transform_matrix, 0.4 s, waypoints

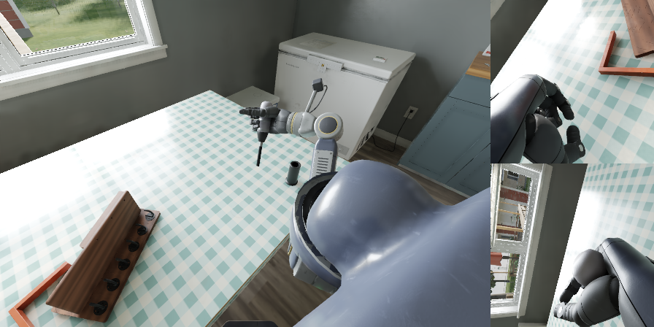R 461 -422 299, 66 73 15, 70 -54 -47, 3, tips 16 19 127, 20 31 115, 6 43 77, -10 38 75, -22 36 74. L 444 399 143, 0 0 -100, -86 50 0, 1, tips 18 -35 105, 19 -58 107, 6 -43 73, -10 -40 65, -21 -39 59. Base. Head -45 45. Camera 91 -58 607, 50 -50 -71, -71 -71 0
right matrix: 0.263 0.703 0.661 0.461 -0.415 -0.536 0.735 -0.422 0.871 -0.467 0.151 0.299; gripper: 0.003; thumb: 0.016 0.019 0.127; index: 0.020 0.031 0.115; middle: 0.006 0.043 0.077; ring: -0.010 0.038 0.075; little: -0.022 0.036 0.074
left matrix: -0.502 -0.865 0.002 0.444 -0.865 0.502 0.002 0.399 -0.003 -0.001 -1.000 0.143; gripper: 0.001; thumb: 0.018 -0.035 0.105; index: 0.019 -0.058 0.107; middle: 0.006 -0.043 0.073; ring: -0.010 -0.040 0.065; little: -0.021 -0.039 0.059
base: 0.000 0.000 0.000
head: -0.784 0.784

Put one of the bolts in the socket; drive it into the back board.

right matrix: 0.378 0.609 0.698 0.511 -0.592 -0.421 0.688 -0.365 0.712 -0.673 0.201 0.289; gripper: 0.000; thumb: 0.015 0.029 0.127; index: 0.021 0.030 0.115; middle: 0.006 0.043 0.074; ring: -0.010 0.040 0.066; little: -0.021 0.039 0.059
left matrix: -0.502 -0.865 0.003 0.443 -0.865 0.502 0.001 0.399 -0.002 -0.002 -1.000 0.143; gripper: 0.004; thumb: 0.017 -0.032 0.106; index: 0.018 -0.061 0.108; middle: 0.006 -0.044 0.074; ring: -0.010 -0.040 0.066; little: -0.021 -0.039 0.060
head: -0.777 0.786
